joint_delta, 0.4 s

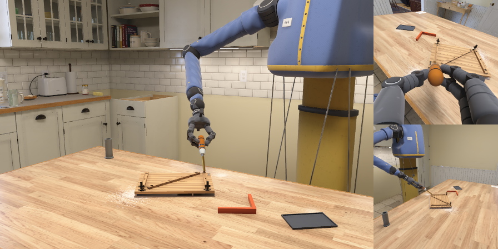R joints 46 61 -96 113 -1 -6 137, 611 -139 139, 41 72 -56, 89 -46 6, 18, tips 0 -25 175, 15 19 177, -15 13 176. Torso joints 936. Base. Camera 1497 1141 523, -52 -83 -19, -85 53 0

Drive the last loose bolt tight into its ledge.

R500508501506499503500485t500519493i500476489m500493497 B500500500
